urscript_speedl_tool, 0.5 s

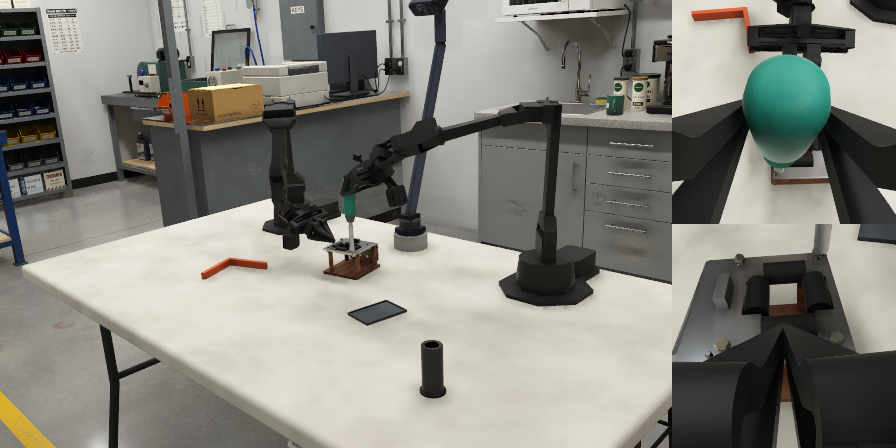R -47 548 1717, 71 47 -53, -60 0 -80, 0. L 8 396 1635, -60 62 50, 64 0 77, 34. Camera 632, -2 28 96, 100 6 0

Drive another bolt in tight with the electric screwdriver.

speedl(in_tool([0.000, 0.000, 0.000, 0.00, 0.00, 0.00]), a=5) # right
rq_move(255) # right
speedl(in_tool([0.004, 0.002, -0.007, 0.00, 0.01, 0.00]), a=5) # left
rq_move(162) # left
